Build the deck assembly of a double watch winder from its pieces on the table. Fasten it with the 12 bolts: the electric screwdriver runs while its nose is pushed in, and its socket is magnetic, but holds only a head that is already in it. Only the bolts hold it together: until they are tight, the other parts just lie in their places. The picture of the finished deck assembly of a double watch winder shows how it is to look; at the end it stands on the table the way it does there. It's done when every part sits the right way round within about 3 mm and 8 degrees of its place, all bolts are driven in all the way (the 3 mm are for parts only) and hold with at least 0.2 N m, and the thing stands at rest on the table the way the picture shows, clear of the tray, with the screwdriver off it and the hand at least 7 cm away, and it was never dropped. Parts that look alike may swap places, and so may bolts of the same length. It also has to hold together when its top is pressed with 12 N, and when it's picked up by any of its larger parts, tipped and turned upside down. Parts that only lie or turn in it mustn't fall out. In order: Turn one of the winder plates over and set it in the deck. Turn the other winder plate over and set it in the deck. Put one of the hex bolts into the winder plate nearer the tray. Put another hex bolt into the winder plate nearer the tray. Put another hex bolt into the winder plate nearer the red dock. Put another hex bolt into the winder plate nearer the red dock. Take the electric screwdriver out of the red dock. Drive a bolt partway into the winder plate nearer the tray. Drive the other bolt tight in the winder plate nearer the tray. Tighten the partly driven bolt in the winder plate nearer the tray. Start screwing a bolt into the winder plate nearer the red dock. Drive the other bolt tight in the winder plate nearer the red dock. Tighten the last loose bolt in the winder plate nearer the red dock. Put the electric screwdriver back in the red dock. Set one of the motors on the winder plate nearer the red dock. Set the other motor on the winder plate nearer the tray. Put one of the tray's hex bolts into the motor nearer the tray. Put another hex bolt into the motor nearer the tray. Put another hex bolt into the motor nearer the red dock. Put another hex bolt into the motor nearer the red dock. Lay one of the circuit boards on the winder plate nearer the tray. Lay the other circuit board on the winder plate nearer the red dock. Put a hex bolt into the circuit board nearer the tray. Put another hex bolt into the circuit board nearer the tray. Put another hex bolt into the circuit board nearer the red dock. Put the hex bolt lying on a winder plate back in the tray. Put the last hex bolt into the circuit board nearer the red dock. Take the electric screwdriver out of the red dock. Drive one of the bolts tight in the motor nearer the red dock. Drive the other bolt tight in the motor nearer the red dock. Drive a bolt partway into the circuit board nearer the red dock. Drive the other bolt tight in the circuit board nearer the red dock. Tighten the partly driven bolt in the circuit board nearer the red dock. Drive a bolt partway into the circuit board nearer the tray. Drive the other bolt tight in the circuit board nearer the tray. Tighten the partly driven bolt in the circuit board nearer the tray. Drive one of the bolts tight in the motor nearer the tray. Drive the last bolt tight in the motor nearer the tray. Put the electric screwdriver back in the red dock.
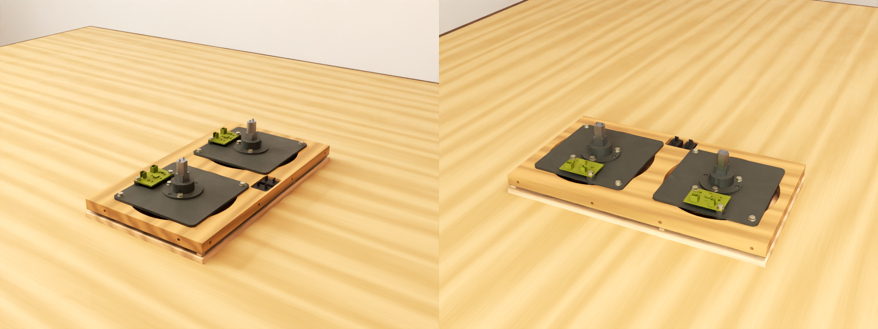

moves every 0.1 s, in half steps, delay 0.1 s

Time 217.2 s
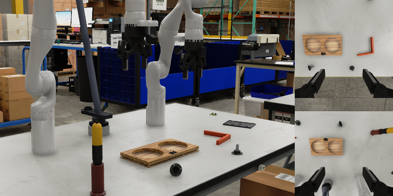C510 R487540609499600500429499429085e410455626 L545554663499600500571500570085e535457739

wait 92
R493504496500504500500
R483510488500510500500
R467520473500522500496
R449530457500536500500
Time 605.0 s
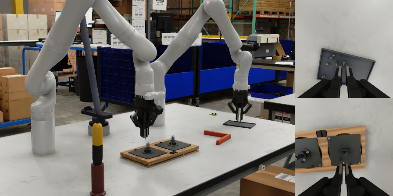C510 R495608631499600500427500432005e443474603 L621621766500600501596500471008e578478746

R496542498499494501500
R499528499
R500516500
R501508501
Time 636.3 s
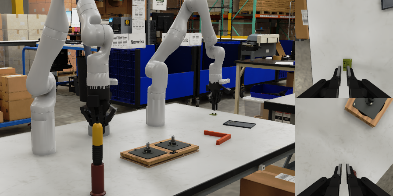C510 R457589580501600500596499473011e429459634 L598618822504600504434505425013e562472795

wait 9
L499504499
L499508499
L499516499
L497520500
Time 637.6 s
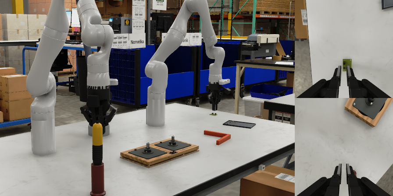C510 R457589580501600500596499473011e429459634 L598620822504600504434505425013e563472796

L497522500
L500518500
L500514500
L501510501
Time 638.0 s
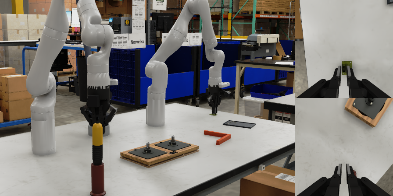C510 R457589580501600500596499473011e429459634 L598624822503600504434505425013e566475797

L501508501
hold
hold
L500506500501500499487
hold
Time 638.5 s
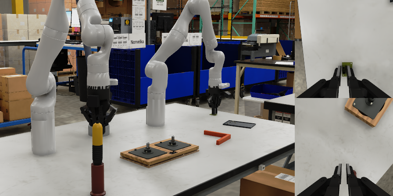C510 R457589580501600500596499473011e429459634 L598624822504600504434505425014e566475798

hold
hold
L500508503
hold
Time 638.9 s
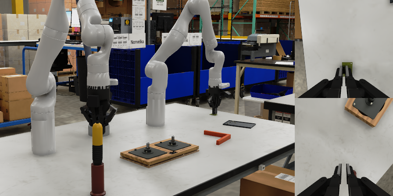C510 R457589580501600500596499473011e429459634 L598624822504600504434506425005e566475798

hold
hold
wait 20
R497500500
R489502494 L500502500
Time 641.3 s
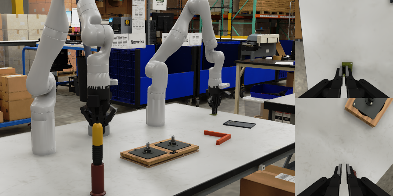C510 R456589580501600500596499473011e429459634 L598624822504600504434506425005e566475798

R477504484500502500500 L499496501
R453508470500504500500 L499480499
R432514457500504500500 L499462496
R424518445499504499500 L501452480500496500500
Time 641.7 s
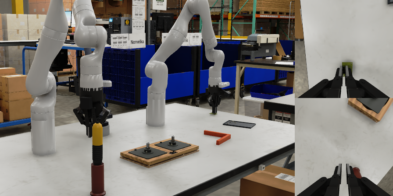C510 R447591574501600500596499471011e428459630 L598620822505600505434506425005e563472795

R427518437499506499504 L503452462499492501500
R427518431499506499500 L504460436499488501500
R432518424499506499500 L500472418497482500500
R438520419499506499500 L496482405499480499500
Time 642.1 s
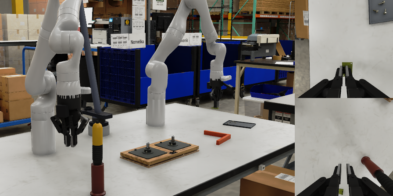C510 R432595559503600499594497467015e428461618 L598612809504600503441505419005e559466784

R445520415499506499500 L495482404500480500500
R451518412499506499500 L491484399499478501500
R455518411499506499500 L490484398499478501500
R459520409499506499500 L487488398499478499500
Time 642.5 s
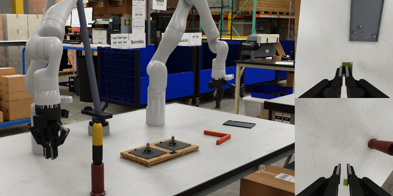C510 R421599541503600498593496463015e428468601 L596608788503600503455505411005e555462769

R465520407499506499503e501546422 L484490400499478499500
R474518407500506497500 L481490403497478500500
R478516409499506499500 L479488407499478501500
R483518412499506499495 L476490410499478501500
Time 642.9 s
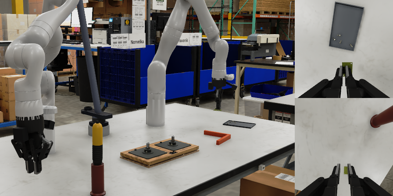C510 R414603521504600498591495459018e428478585 L592606767503600503471504404005e550459757

R489520415499506499500 L476492413499480499500
R491522429 L475494414497480500500
R499524452499502499500 L475494417497480500500
R501524472 L473492418499480501500
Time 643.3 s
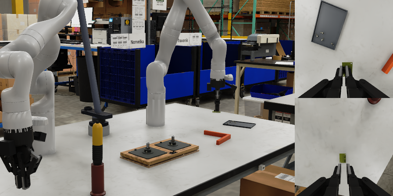C510 R413608506505600498590495456013e426488573 L587604748503600503486503401005e543458748

R501518486 L468492418499480501500
R502512496 L466492420499480499500
L463494422499480499500
L462494424499480501500
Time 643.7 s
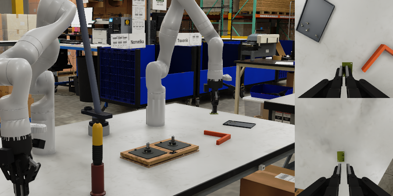C510 R413611504505600498590494456013e426490571 L580603731503600503501503400005e537457741

L459496424499480501500
L458498422499480501500
L455498425499480501500
L452496428499480501500
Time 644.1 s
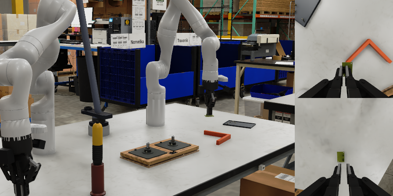C510 R413611504505600497590494456013e426490571 L570602714502600503517502401005e531457735

L449494427497478500500
L446496427497478500500
L443498427499478501500
L439498428499478501500
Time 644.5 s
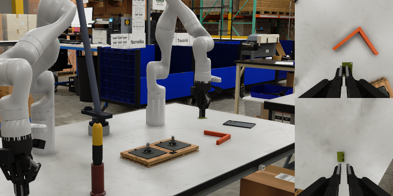C510 R413611504505600497590494456013e426490571 L559601699502600502533501406005e524458730

L438496427500480500500
L435498430500478500500
L433500428499478501500
L428504428499478501500
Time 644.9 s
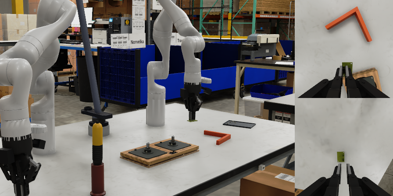C510 R413611504505600497590494456013e426490571 L545601683501600502548501412005e517459723

L425506428499478501500
L422506431499478501500
L420504435499478501500
L423508441499480501500
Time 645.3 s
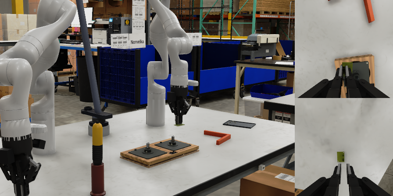C510 R413611504505600497590494456013e426490571 L528602668501600502562501422005e508462716

L432518451499482501500
L455534466499488501500
L475544482499494501500
L493546493
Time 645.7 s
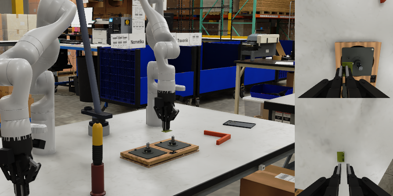C510 R413611504505600497590494456013e426490571 L517608661500600502569501428005e501467707

L500538497
L503524500
L501512501
hold
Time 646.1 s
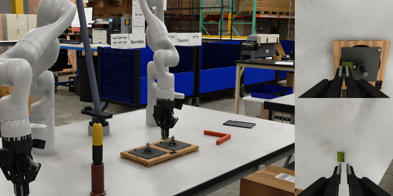C510 R413611504505600497590494456013e426490571 L517614661500600501569501428005e502470703

hold
hold
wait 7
L500502500501498499500
L500504500
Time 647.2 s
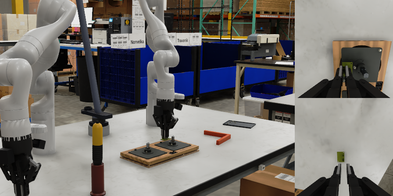C510 R413611504505600497590494456013e426490571 L517614661500600501569501428005e502470703

L497506500
L500508500
L500508500
L500508500
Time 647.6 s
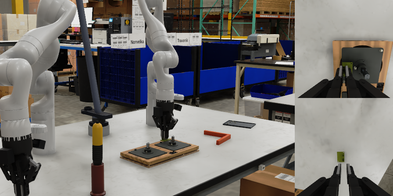C510 R413611504505600497590494456013e426490571 L517616661501600502570501428005e501471702

hold
L500504500
hold
hold
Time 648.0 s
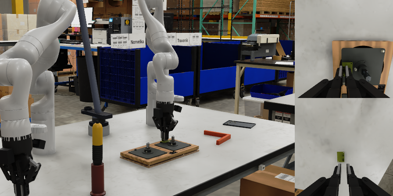C510 R413611504505600497590494456013e426490571 L517617660501600502570501429005e501471701

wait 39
L500500500501500499514
L500500500501500499507
hold
hold
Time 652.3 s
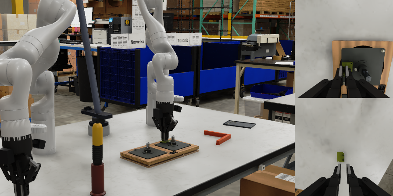C510 R413611504505600497590494456013e426490571 L517617660501600502570501428011e501472701

hold
hold
R499504499 L500498500
R499510499 L500494500
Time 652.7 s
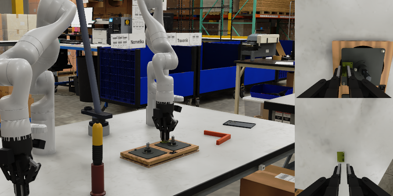C510 R413611504505600497590494456013e426490571 L517617660501600502570501428013e501472701

R499522499 L500482500
R499534499499498499500 L500466500
R496542498 L505454506
R496542498500498500500 L518450516
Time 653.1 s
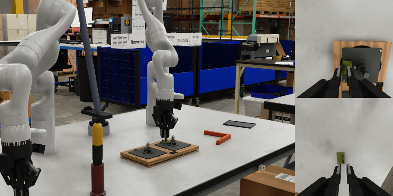C510 R412616504506600497590494456013e426493568 L517612661501600502570500429013e500468706

R500534500 L534454534
R500524500 L553462554500500500500
R501518499 L564468569
R501516499 L571470570499500501500
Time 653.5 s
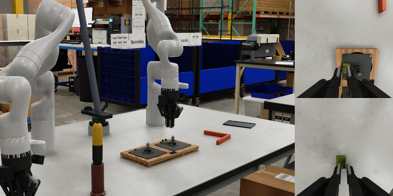C510 R412623504506600497590494457013e426496566 L526603670501600502570500428013e506462718

R501510499 L573470569
L573472569
R500504500 L570474569
L570474569
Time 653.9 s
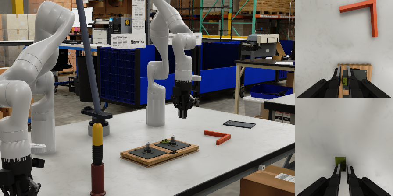C510 R412625503506600497590494457013e426497566 L542596684500600501570500428013e513457730

L570476569
L568476568
R500504500500500500487 L556480560
L541486541
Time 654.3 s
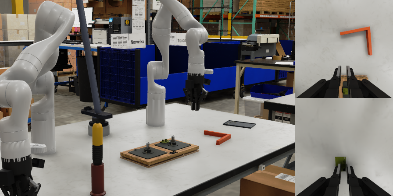C510 R412625503506600497590494457013e426497566 L557590700500600500570500428013e517454739

L523492525
hold
hold
hold
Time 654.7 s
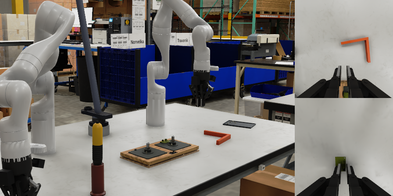C510 R412625503505600497590494457005e426497566 L560589704500600501570500428013e518454741

hold
hold
hold
hold
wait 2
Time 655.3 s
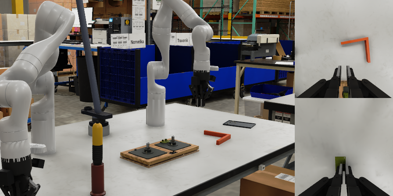C510 R412625503505600497590494457005e426497566 L560589704501600501570500428013e518454741

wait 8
L501500501
R503500500 L510504510500492500500
R503494500 L520508522500482500503
R503478500 L535514544499468501500
R500460503500498500500 L549520561499458501500
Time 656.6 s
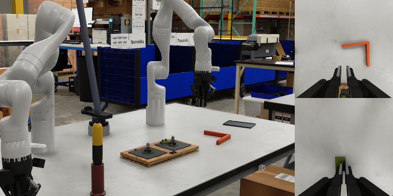C510 R412623504506600497590494457005e426496566 L565591708500600501579500438016e519454740

R501450516500492500500e503468527 L558526571500450500495
R502454537500484500500 L562528573500448500494
R501460562499472501500 L562528573500446500500
R500468582499464501500 L560528573500446500504
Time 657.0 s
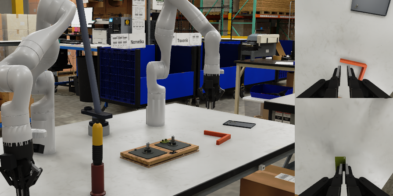C510 R412613511506600497595494469005e426486574 L578597724499600500596501472010e528457734

R502478596500458503500 L560528573501446499500
R505480599500454503500 L561526574500448497500
R511482599500452503500 L558528574499448499500
R512482598499454501500 L557530576500446500500
